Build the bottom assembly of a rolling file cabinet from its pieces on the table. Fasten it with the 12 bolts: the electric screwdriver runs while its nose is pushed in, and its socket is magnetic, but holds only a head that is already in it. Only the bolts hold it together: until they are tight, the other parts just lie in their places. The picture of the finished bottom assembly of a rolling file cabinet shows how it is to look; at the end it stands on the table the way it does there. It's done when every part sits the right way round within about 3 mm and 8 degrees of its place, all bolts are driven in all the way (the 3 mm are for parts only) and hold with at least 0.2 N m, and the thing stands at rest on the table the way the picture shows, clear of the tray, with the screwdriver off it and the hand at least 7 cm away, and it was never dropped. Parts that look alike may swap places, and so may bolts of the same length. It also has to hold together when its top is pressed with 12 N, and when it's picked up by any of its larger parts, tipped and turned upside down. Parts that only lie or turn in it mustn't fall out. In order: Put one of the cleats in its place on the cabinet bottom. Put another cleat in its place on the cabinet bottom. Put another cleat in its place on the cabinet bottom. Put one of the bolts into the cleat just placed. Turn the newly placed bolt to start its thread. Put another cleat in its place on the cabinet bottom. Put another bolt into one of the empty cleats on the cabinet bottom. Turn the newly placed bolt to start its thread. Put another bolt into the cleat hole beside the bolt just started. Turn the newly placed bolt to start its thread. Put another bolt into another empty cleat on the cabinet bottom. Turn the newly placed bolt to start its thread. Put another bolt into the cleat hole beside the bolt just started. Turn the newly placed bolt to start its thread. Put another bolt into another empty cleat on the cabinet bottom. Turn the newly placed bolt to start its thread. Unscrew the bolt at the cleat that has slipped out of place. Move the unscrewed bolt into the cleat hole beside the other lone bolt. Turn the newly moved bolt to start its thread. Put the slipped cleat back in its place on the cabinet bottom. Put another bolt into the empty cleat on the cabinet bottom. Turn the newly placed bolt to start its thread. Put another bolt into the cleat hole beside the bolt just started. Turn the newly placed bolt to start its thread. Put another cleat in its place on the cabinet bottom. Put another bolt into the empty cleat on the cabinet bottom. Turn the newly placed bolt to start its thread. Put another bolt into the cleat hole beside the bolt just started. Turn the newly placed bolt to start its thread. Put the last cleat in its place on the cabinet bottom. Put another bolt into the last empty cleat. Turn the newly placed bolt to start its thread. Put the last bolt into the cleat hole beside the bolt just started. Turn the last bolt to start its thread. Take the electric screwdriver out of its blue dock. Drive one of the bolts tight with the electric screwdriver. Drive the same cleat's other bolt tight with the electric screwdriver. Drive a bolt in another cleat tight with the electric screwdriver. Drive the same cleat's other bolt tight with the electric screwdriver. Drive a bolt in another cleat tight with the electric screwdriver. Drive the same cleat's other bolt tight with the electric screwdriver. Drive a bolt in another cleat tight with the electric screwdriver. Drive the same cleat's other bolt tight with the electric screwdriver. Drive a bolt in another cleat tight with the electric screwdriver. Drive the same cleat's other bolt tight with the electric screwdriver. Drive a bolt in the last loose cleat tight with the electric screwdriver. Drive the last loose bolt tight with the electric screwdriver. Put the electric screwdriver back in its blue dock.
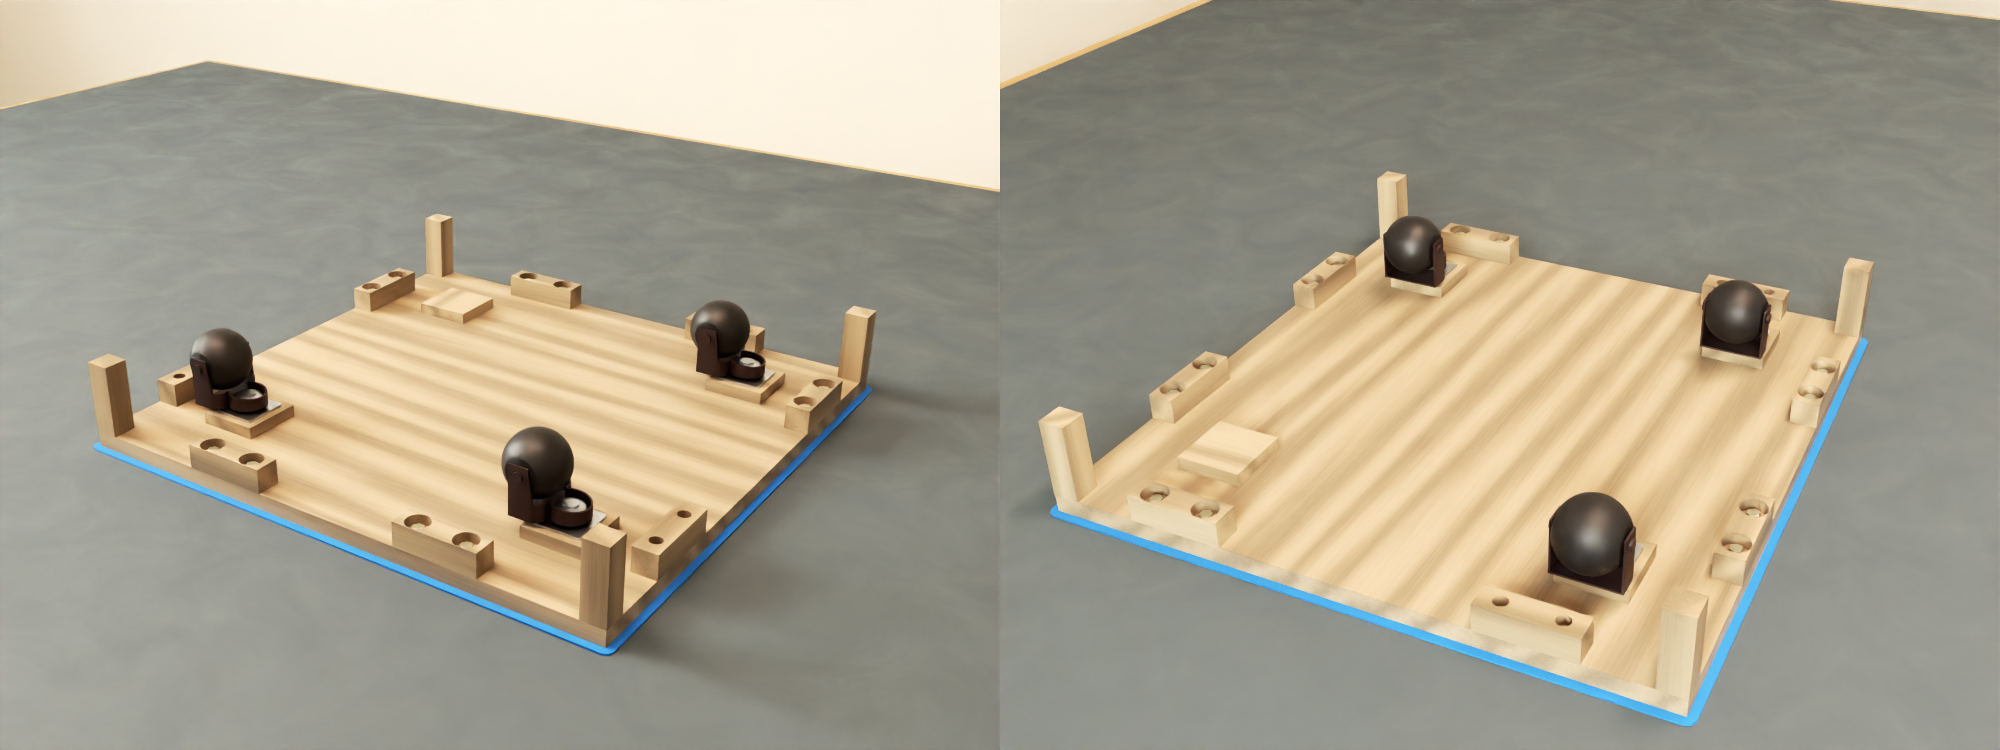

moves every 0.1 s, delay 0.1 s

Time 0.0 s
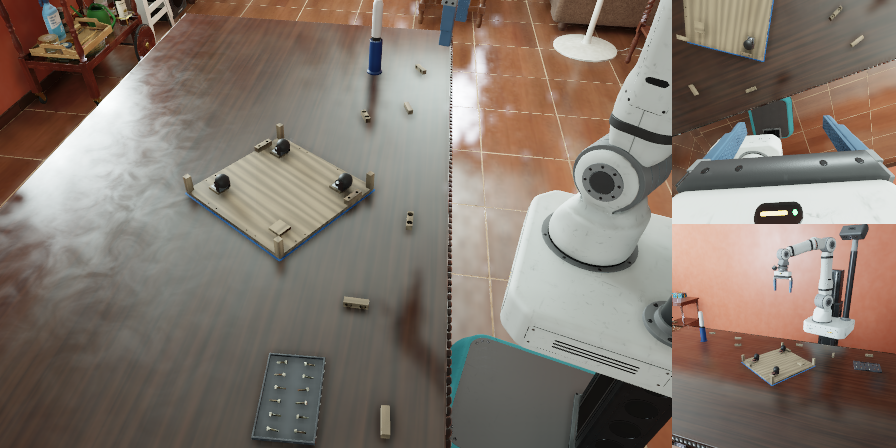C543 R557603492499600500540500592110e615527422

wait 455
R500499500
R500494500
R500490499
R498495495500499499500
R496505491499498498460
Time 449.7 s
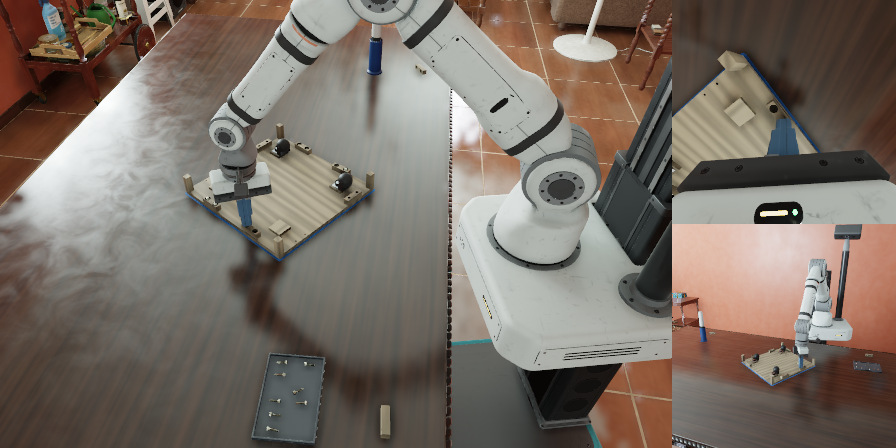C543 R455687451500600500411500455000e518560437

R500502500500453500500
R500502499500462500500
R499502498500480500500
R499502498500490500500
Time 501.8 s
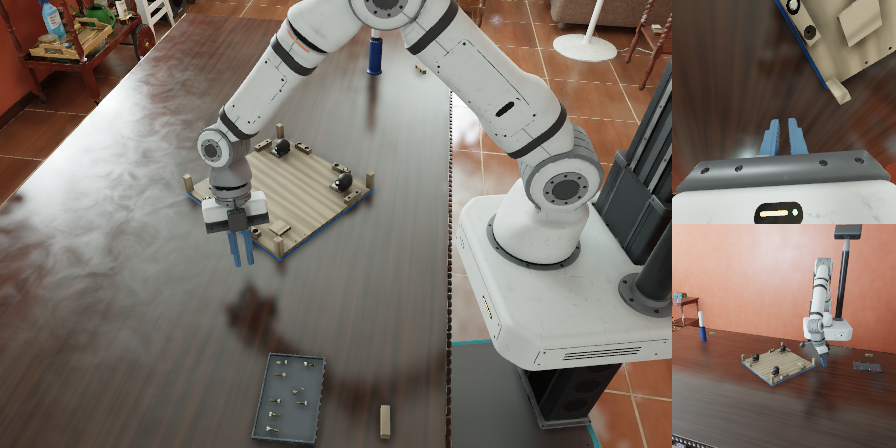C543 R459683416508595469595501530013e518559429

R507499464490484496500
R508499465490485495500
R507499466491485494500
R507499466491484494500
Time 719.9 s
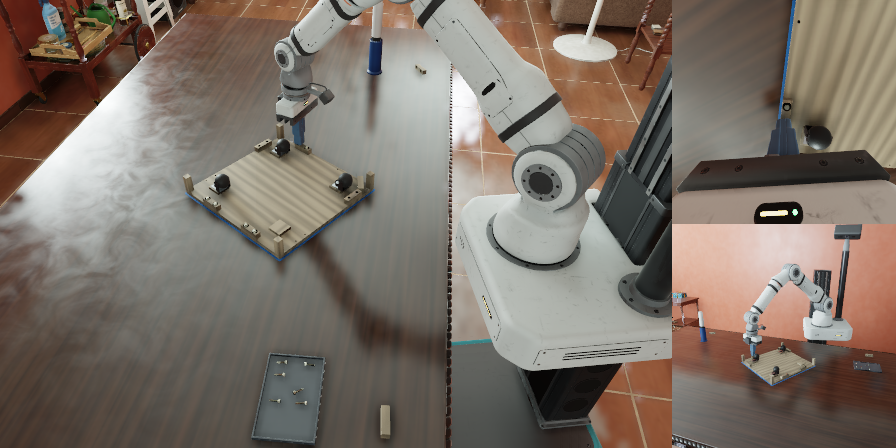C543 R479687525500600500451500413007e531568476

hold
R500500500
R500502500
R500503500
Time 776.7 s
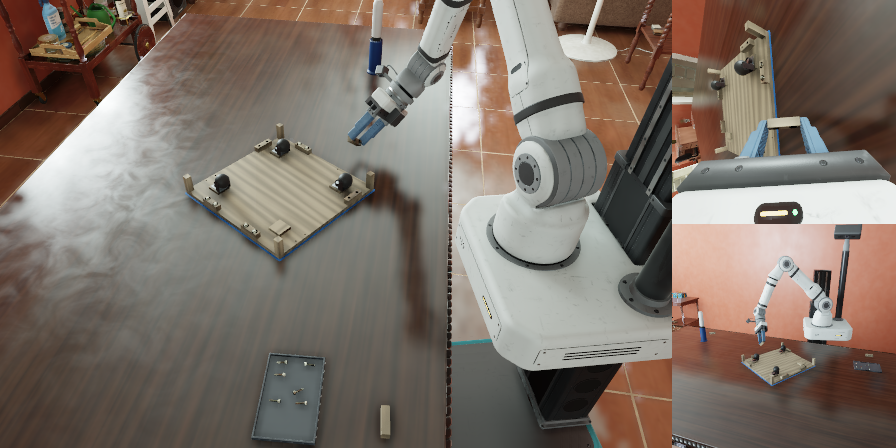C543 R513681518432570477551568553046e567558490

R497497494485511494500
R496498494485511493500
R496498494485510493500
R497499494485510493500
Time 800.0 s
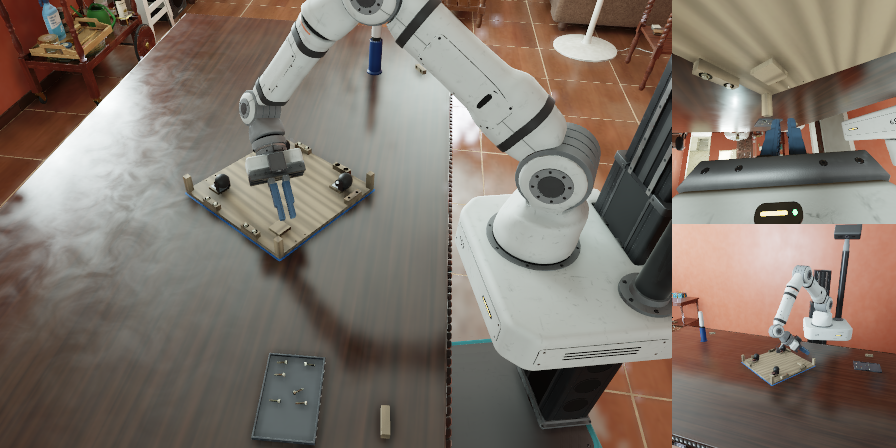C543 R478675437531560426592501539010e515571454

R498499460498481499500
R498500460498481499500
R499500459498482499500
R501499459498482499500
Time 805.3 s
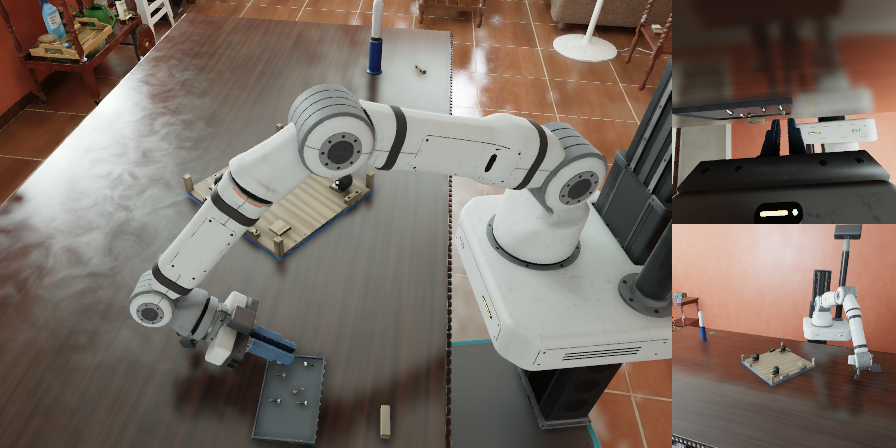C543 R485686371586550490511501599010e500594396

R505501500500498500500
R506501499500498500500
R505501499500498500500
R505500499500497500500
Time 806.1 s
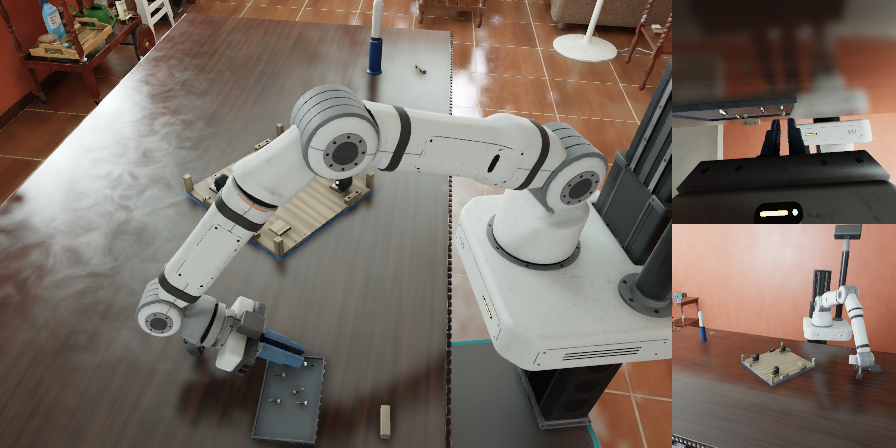C543 R489687371586550495505501600010e501593393

R505501499500498500500
R505502499500498500500
R504503500
R503503500
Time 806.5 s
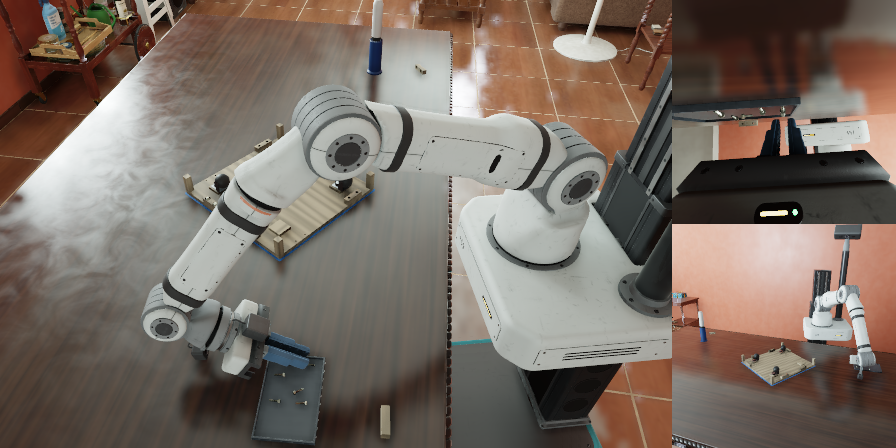C543 R491688371586550498502501600010e502592392

R502502499
R502501497
R501501497
hold
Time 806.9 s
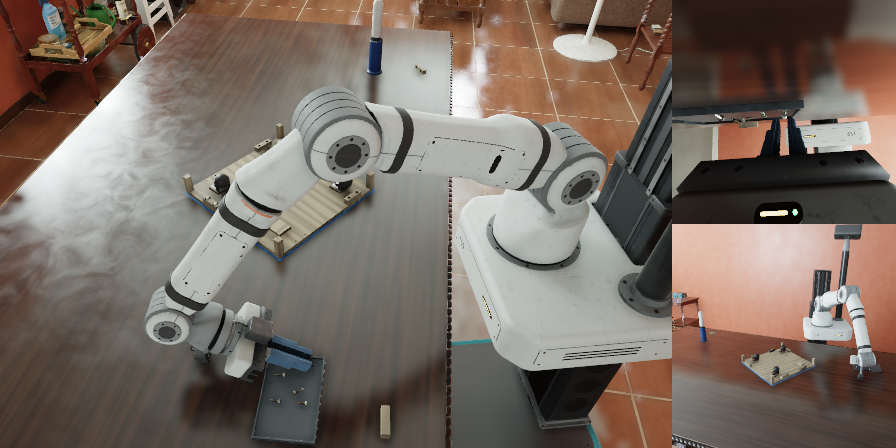C543 R492689370586550498502501600010e502593391

hold
R500500500
R500501500
hold
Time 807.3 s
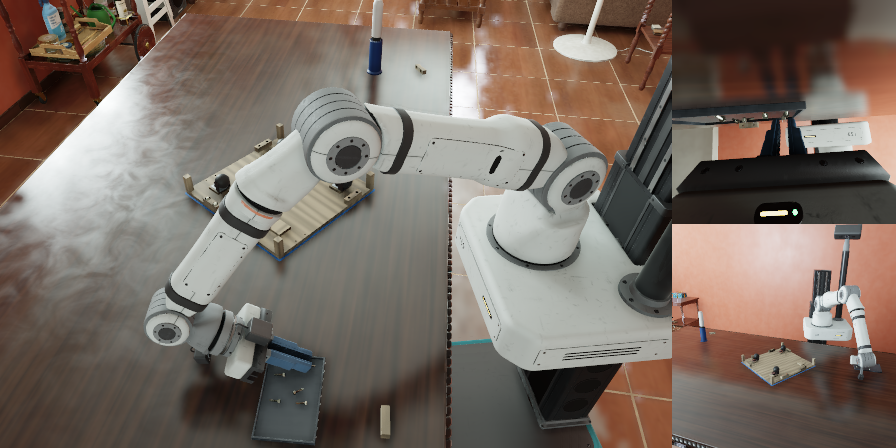C543 R492689370586550498502501600010e502593391

R500501499
R500501500
hold
R501501500
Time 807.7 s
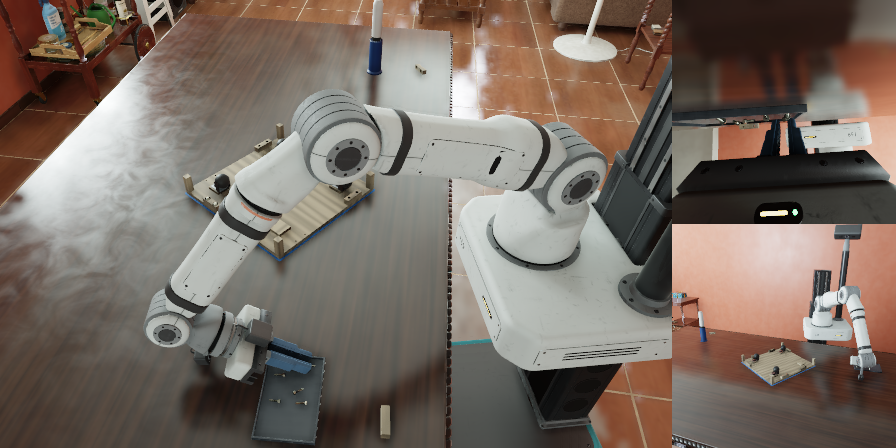C543 R492690370586550498502501600010e501593391

R501501500
R500501500
R500501500
R500501500
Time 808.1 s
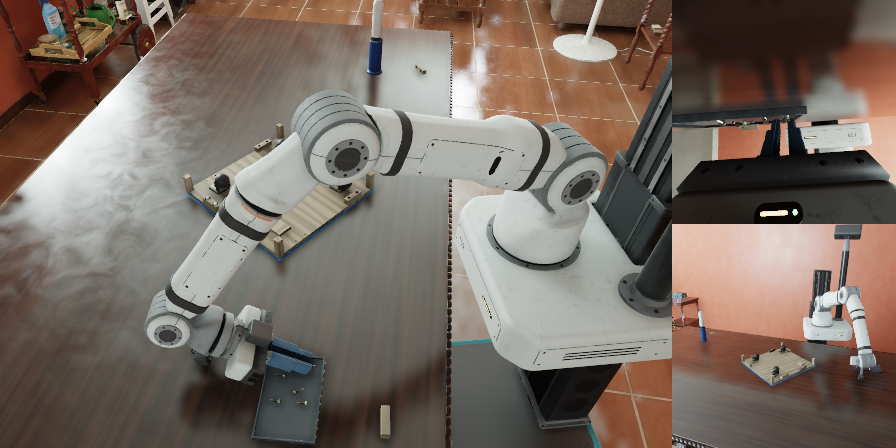C543 R492690370587550498502501600010e501594391

R500502500
hold
R500500500
hold
R501500500
hold
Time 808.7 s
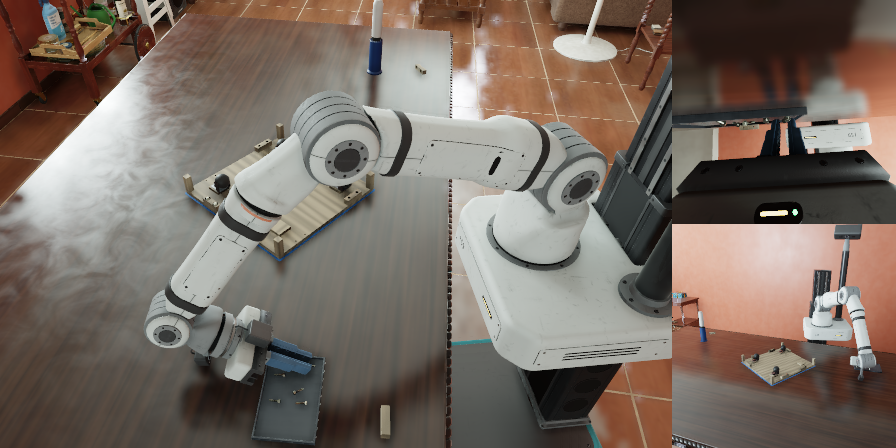C543 R492690370587550498502501600010e501594391

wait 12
R500500500500500500497
hold
R500500500500500500497
R500500500500500500497
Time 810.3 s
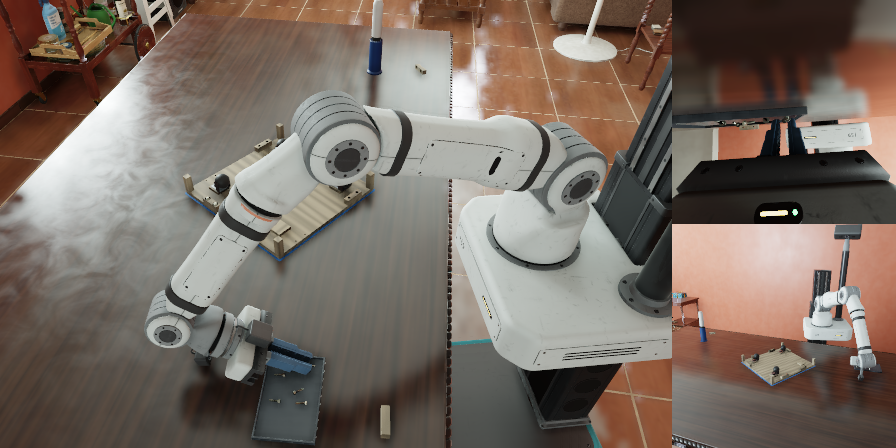C543 R492690370587550498502501600007e501594391

hold
hold
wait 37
R501499500
R500494501
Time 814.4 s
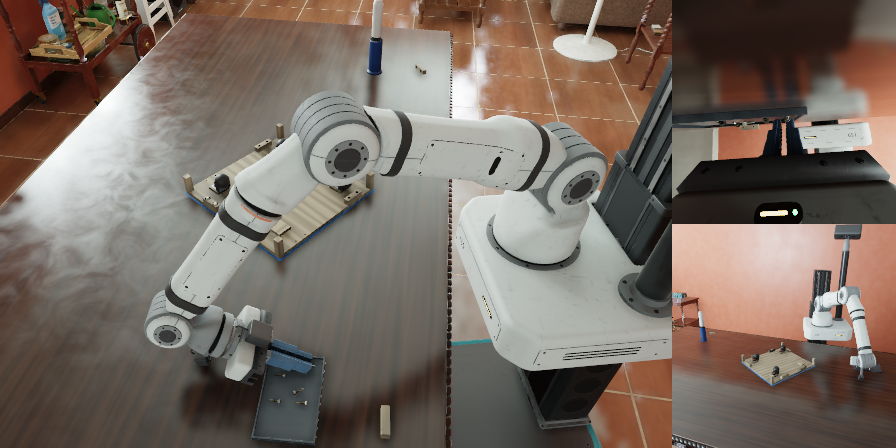C543 R492690370587550498502501600006e501594391

R500488503500499501500
R498486512500498502500
R497488522500496502500
R494492535500494503500
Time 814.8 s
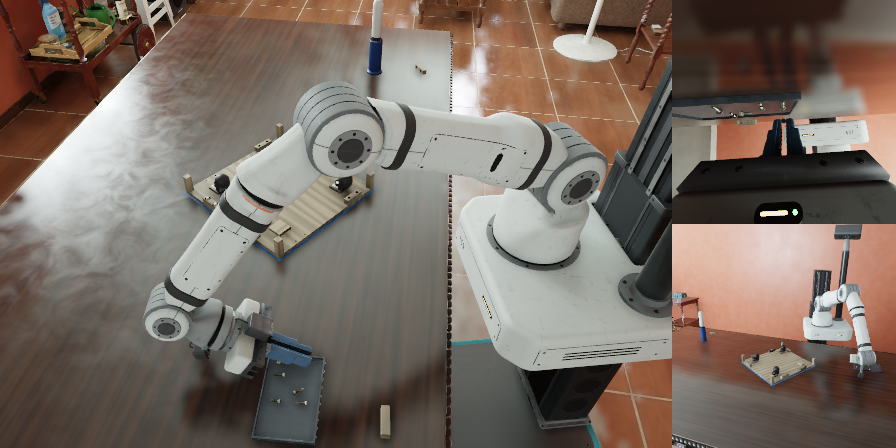C543 R491686373586552499500501600006e503589393

R493495544499493505500
R493496551499492506500
R492496555500491506500
R492496555499490507500
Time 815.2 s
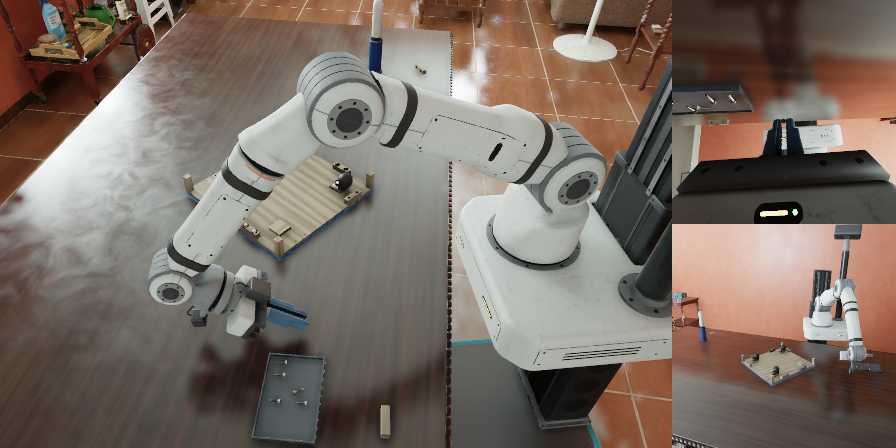C543 R488684392581558508490501599006e503582403

R494496555499490508500
R495496555498490509500
R496497555498490510500
R498497554497490512500
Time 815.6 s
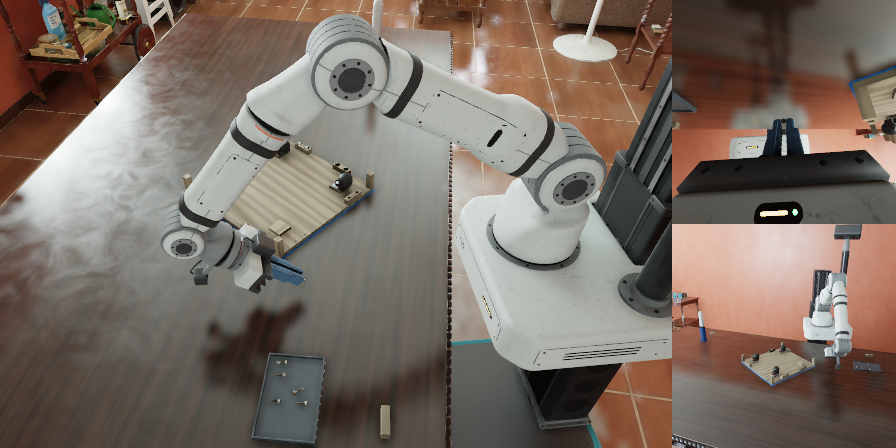C543 R486682413574566516478502597006e505576411

R500497554496490513500
R502496554495490513500
R503496554495490514500
R505496553494490515500
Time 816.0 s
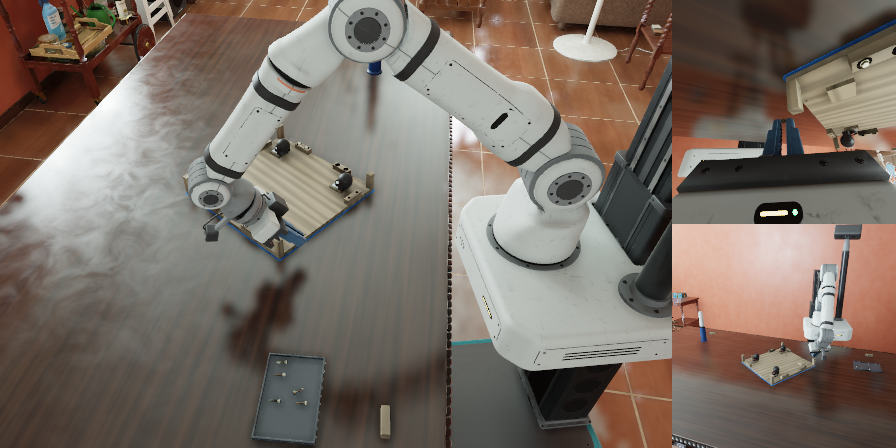C543 R486681439556580521462502593006e515562426

R508497551493491515500
R509497547492491515500
R509497544491491515500
R510497542491492515500
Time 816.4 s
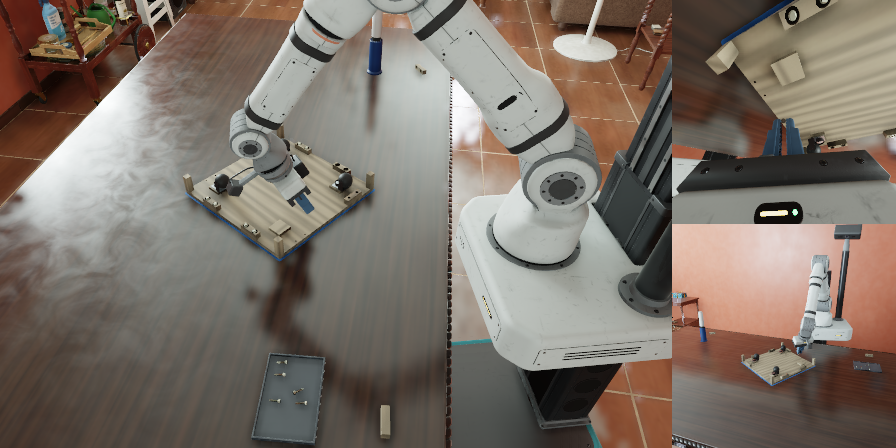C543 R489680461534593517449503586006e527552438

R510497540491493515500
R510496538491493515500
R511496535490493514500
R511497531490494512500
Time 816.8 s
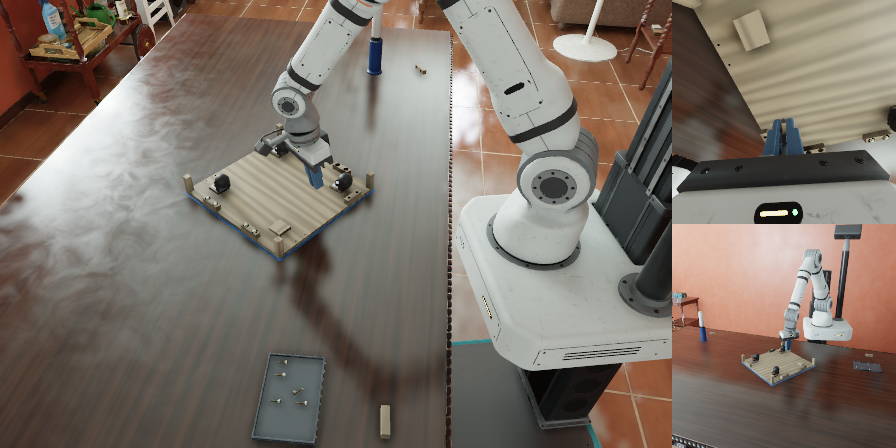C543 R493679478511599506440502580006e539546450

R510497528491494511500
R510497526492494511500
R510497525491494511500
R510498525491495510500
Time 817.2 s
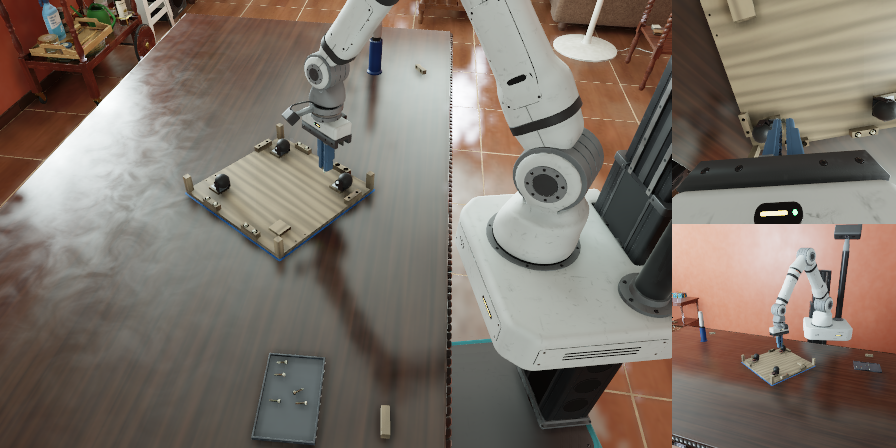C543 R498678490494600492433502574006e546546459

R510499524491495510500
R510500522491495509500
R509502520491495508500
R507507517493496507500
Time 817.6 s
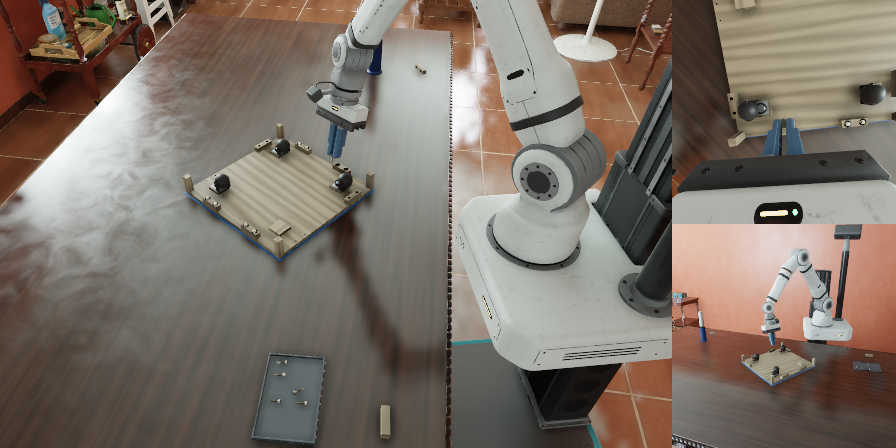C543 R501677499483596480428502570006e550548467

R505510512495497505500
R503511506497498502500
R501510502
R500506500
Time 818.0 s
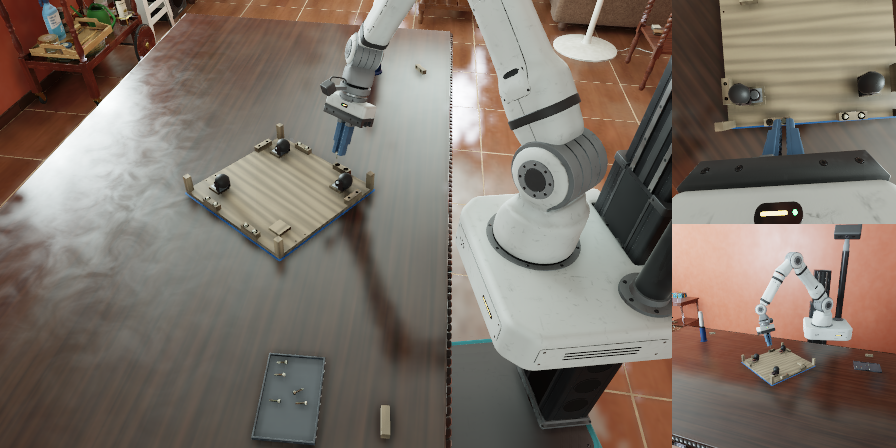C543 R503681504477593471425502566006e551552475

hold
hold
hold
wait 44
R501501501499500500500
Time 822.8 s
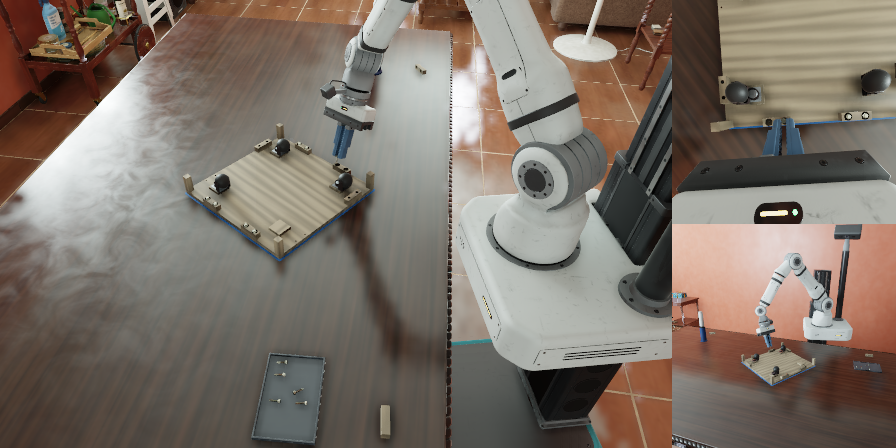C543 R503683504477593471425502566006e550553476

R502504501498500499500
R501505501
R500505501499499499500
R500505500
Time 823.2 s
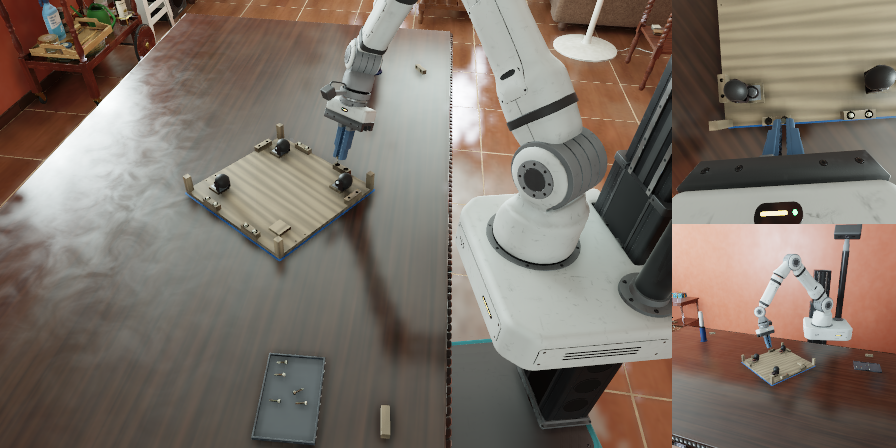C543 R504684504478593469425504566006e550555477

R500506500
R500504500
R500502500
R501501500
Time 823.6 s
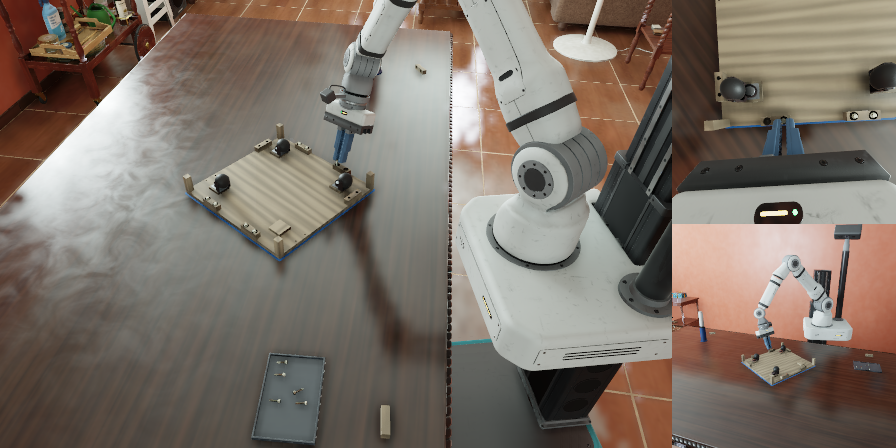C543 R504686504479593469424505565006e549556478

R501501500
R500501501
hold
R500501500
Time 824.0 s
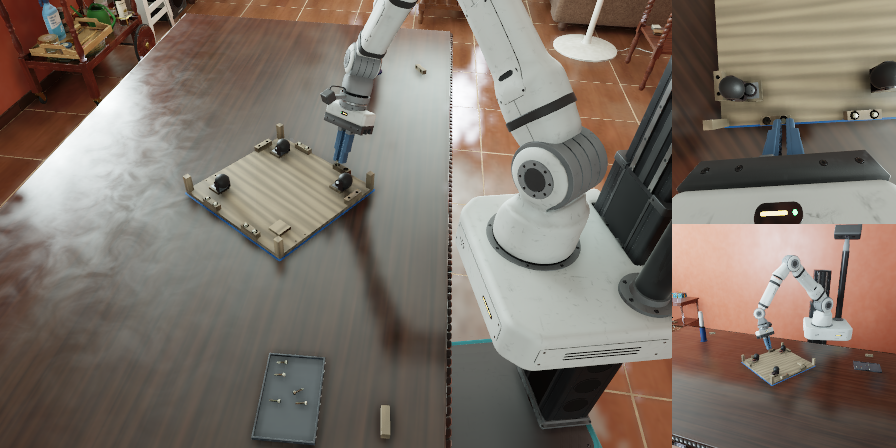C543 R504687505479593469424505565006e549556479

R500501500
R500501500
R500501500
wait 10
R500500500
R500498500
R500498500499500500500
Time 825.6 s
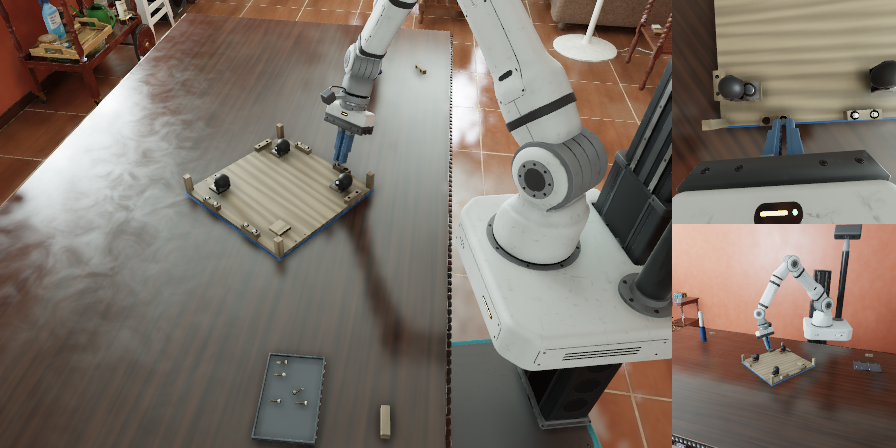C543 R504687505479593469424505565006e549557479

R500499499499500501500
hold
R500501499
hold
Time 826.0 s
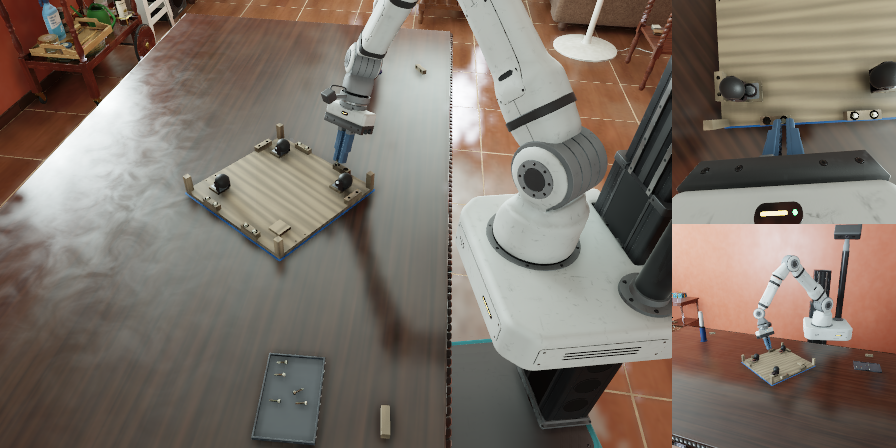C543 R504687505478592468424505565006e549557479

R500501500
R500501500
R500501500
R500501500
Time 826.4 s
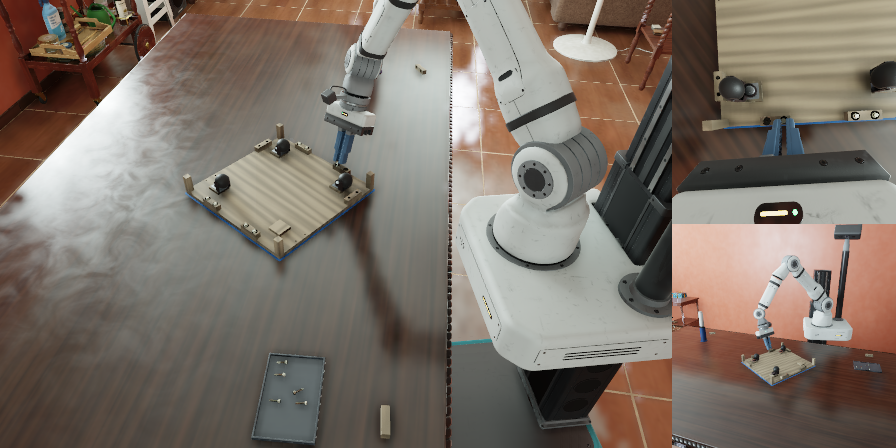C543 R504687504478592468424505565006e549557479

hold
hold
hold
R500500500
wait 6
R500500500500500500507
hold
hold
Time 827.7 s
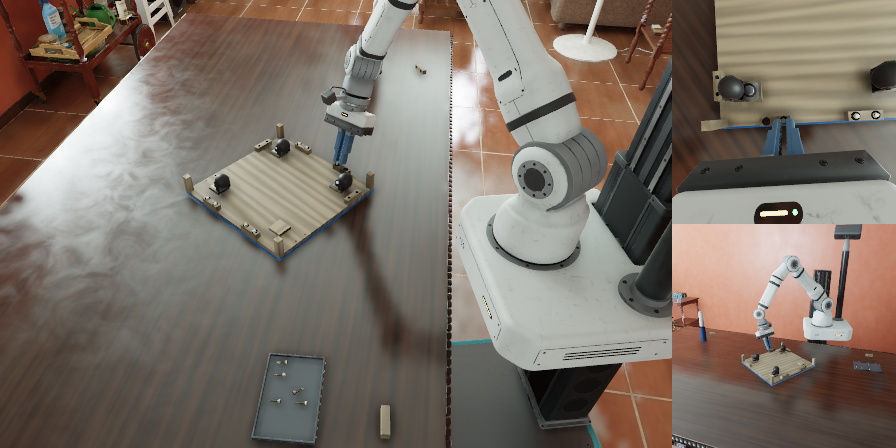C543 R504688504478592468424505565007e549557479

hold
hold
hold
hold
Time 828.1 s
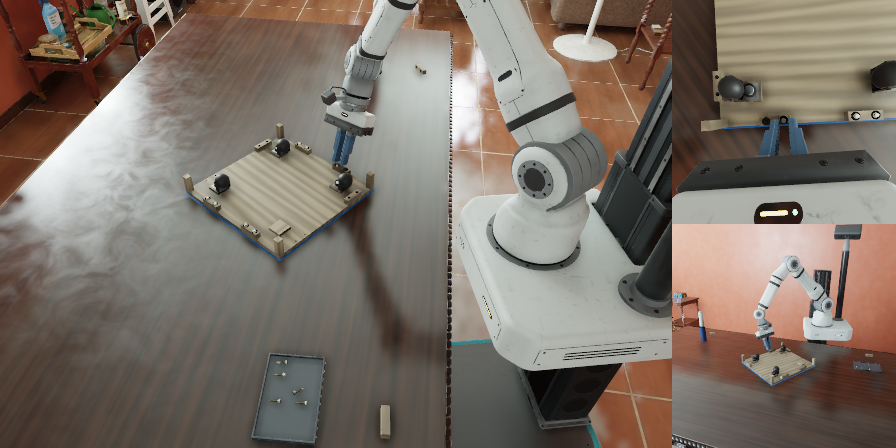C543 R504688504478592468424505565013e549557479

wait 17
R500500500500500500503
R500498500501501500500
R500496500501502499500
R499496500503504498500
R499498500505506497500
R499498499506508495500
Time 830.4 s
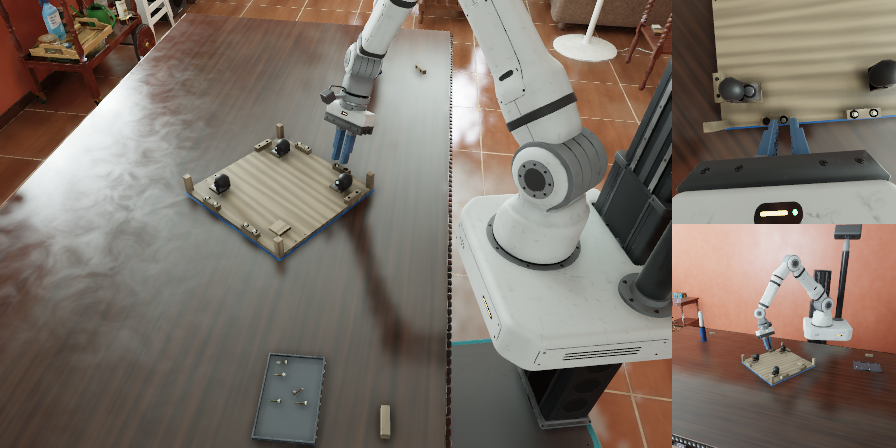C543 R504687505478593471426504568016e549556478

R499499499507510494500
R498499499508512493500
R499499500508512492500
R500499499507511492500
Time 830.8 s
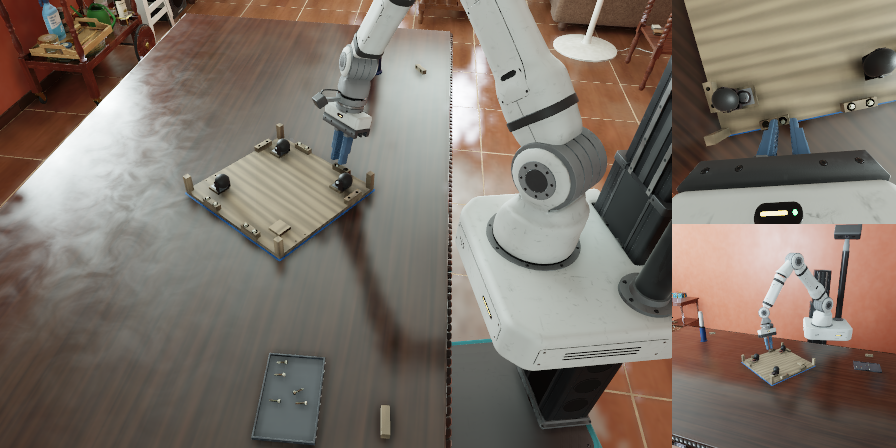C543 R503686504484598485439502579016e547552471

R499499499507511492500
R499499499506510493500
R500499499504508494500
R501499500503506495500
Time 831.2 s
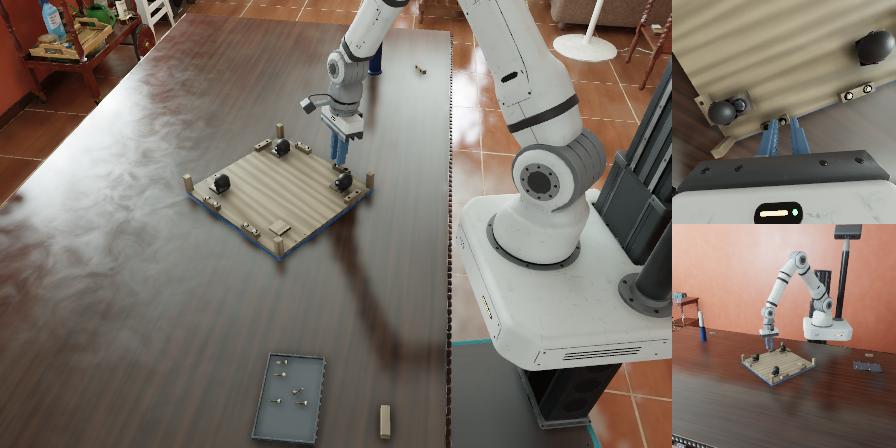C543 R503686504492600495451501587016e545551468

R500499500503505496500
R500499499502504497500
R500500500501503498500
R500500500501501498500
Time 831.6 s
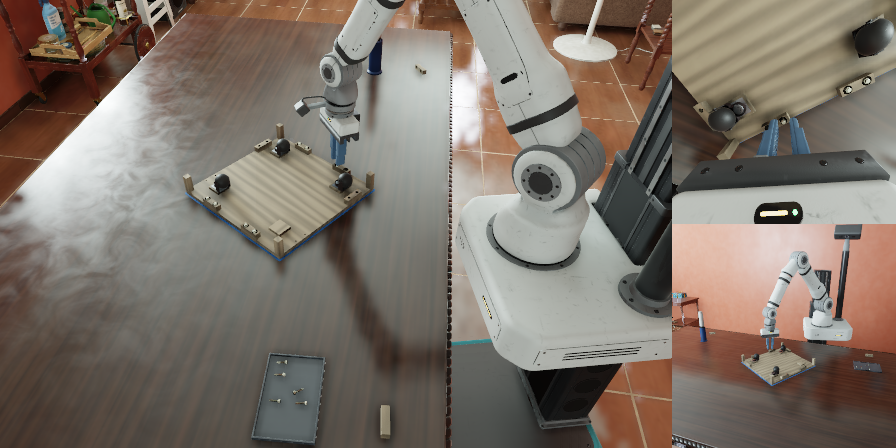C543 R503685503498600499458500591016e543551466

hold
R500500500500500500500
hold
hold
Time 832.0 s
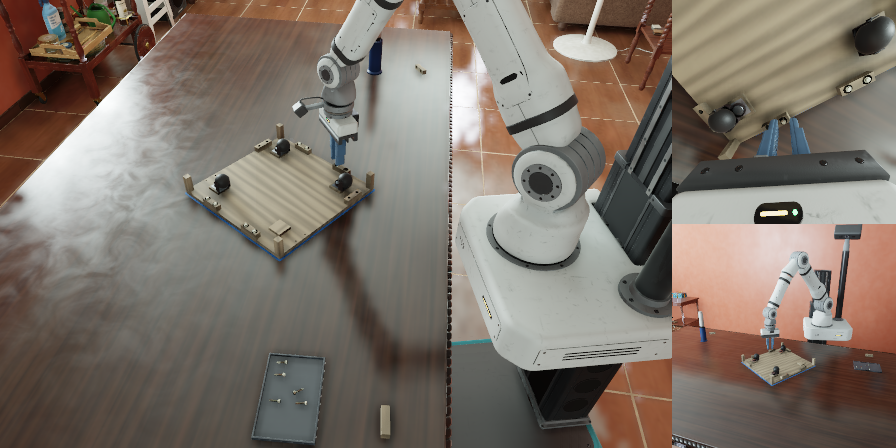C543 R503685504499600500459500591016e543551466

hold
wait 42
R500499500500500500494
R500500500
R501501500500500500494
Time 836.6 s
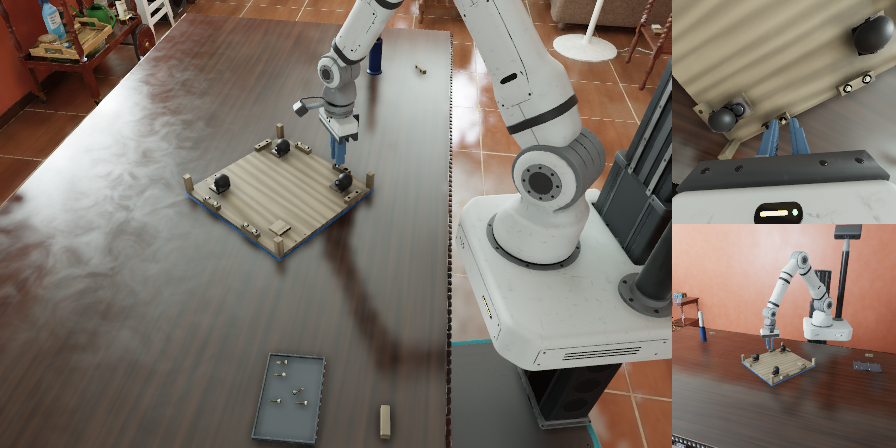C543 R503685504499600500459500591011e543551466

R501502500500500500497
R500502500
R499502500500500500497
hold
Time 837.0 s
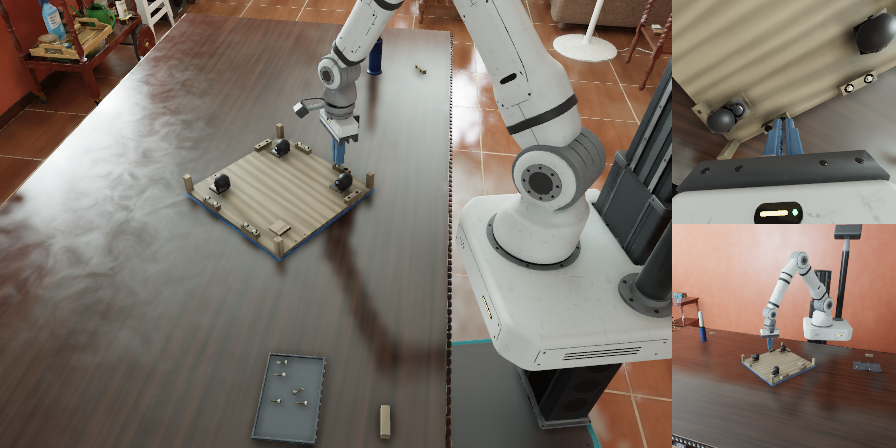C543 R503686504500600500459500591000e543551466

R500501500
R500501500
R500502500
hold
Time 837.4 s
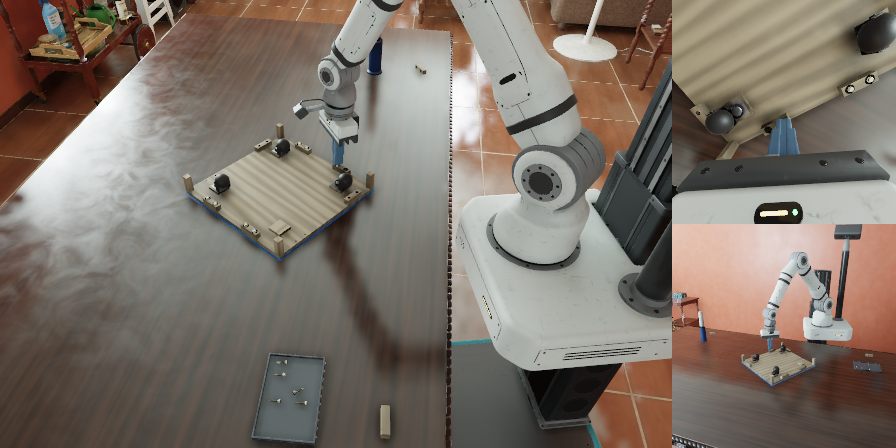C543 R503687504500600500459500591000e542552466

R500501500
R501501500
R500502500
R500500500
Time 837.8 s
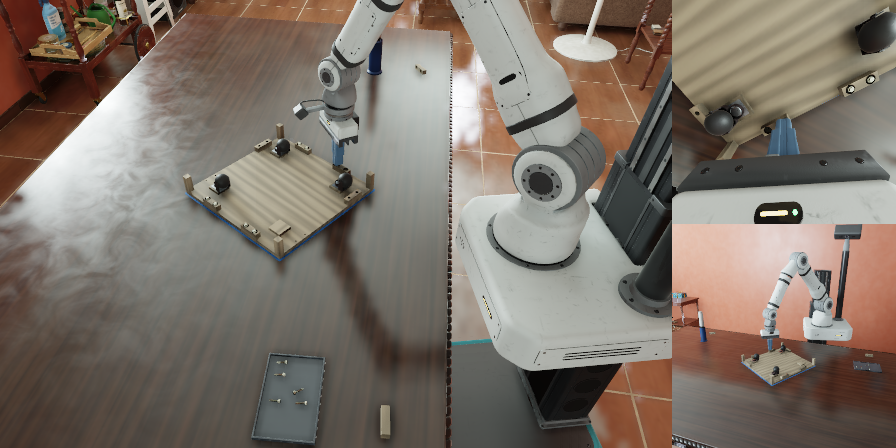C543 R503687504499600500459500591000e542552467

hold
hold
hold
hold
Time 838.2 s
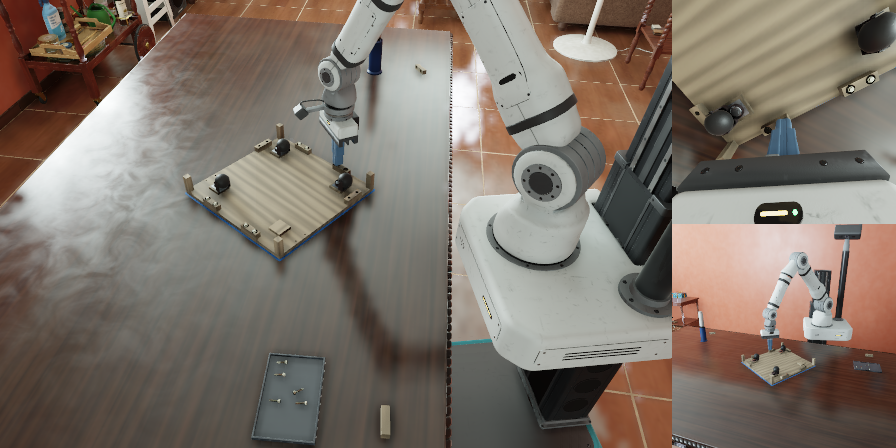C543 R503687504499600500459500591000e542552467

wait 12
R500501500
hold
R500502499
R499502499
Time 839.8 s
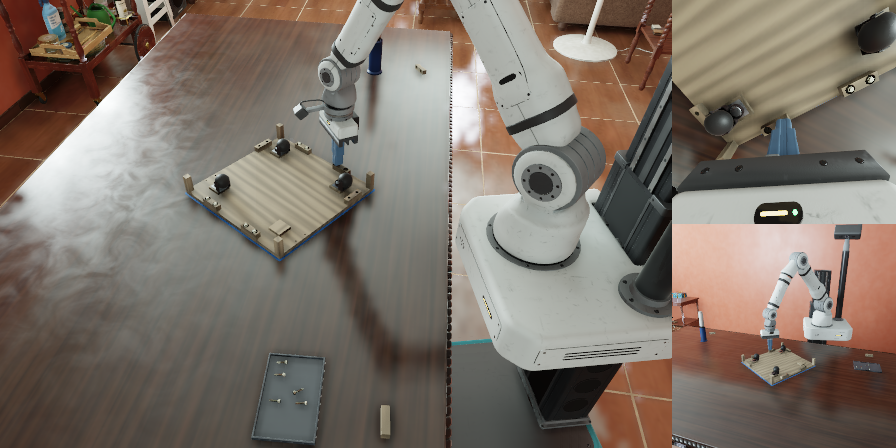C543 R503687504499600500459500591000e542552467

R499503499
R499503499500498500500
R500502499500484500500
R500502500500467499500
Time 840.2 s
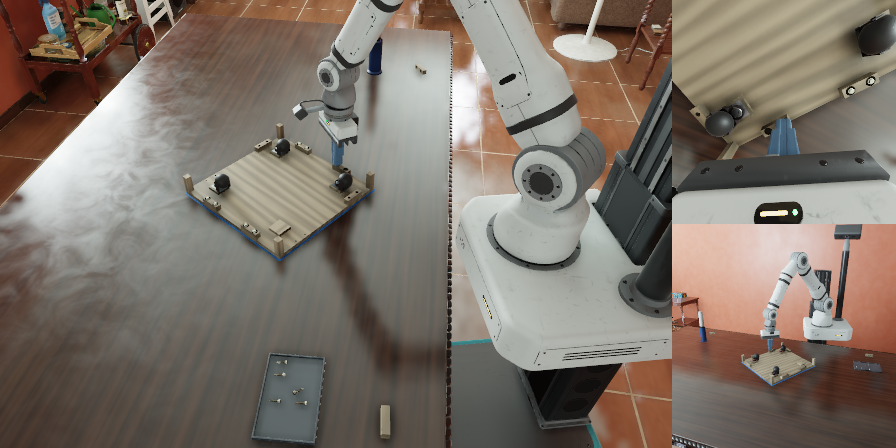C543 R503687503499600500456500590000e542552466

R500503500500458499500
R500503500500456500500
R500503500500456500500
R500503500500456500500
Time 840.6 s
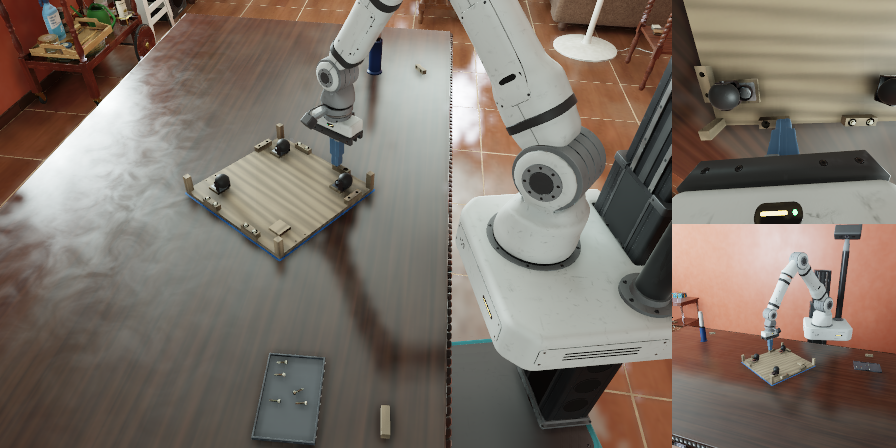C543 R502687503500600500413500549000e542552466

R500503500500456500500
R500503500500458500500
R501503499500472500500
R502503499500487500500
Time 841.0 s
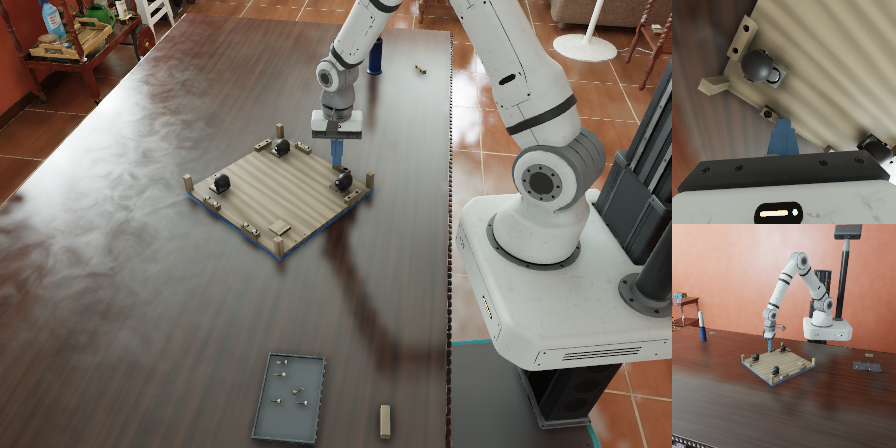C543 R502687504500600500400500495000e542552466

R502503499500487500500
R501503500499478500500
R501503500499471500500
R501503500500471500500
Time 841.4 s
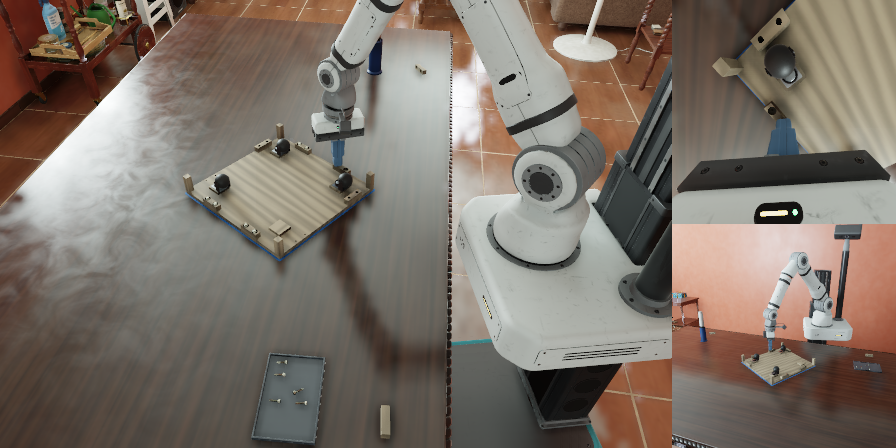C543 R502687503500600500406500465000e542552467

R500503499500481500500
R500503499
hold
hold
